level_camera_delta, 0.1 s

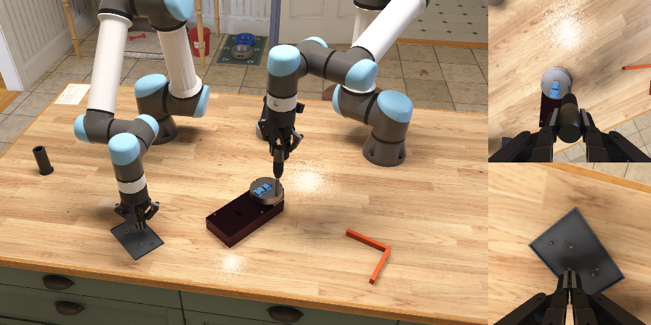R -310 978 915, 0 100 1, -100 0 -6, 2. L 90 778 995, 0 100 1, 78 0 -63, 30. Camera 1025, -1 64 77, 100 1 0

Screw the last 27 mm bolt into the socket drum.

R500500500500500500498 L500503500500500500470
